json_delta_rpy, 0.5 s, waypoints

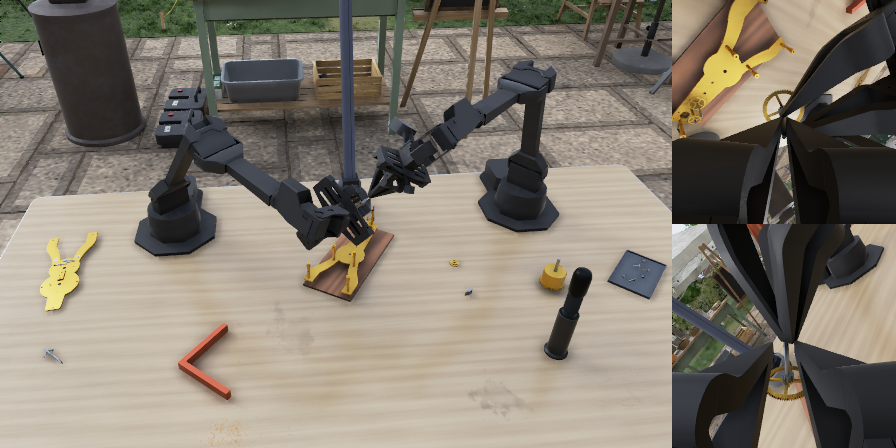R 292 -11 231, -79 55 -28, 59 54 -60, 15. L 286 10 242, -21 -64 -74, 30 -76 58, 3. Camera 1282 -183 918, -79 9 -60, 11 99 0

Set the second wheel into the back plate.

{"right": {"position": {"x": 46.4, "y": -35.3, "z": 10.0}, "rotation": {"roll": -0.6, "pitch": 0.1, "yaw": -0.8}, "grip": 0.31}, "left": {"position": {"x": -15.5, "y": -3.3, "z": -15.0}, "rotation": {"roll": 7.6, "pitch": 1.8, "yaw": 0.9}, "grip": 0.00}}
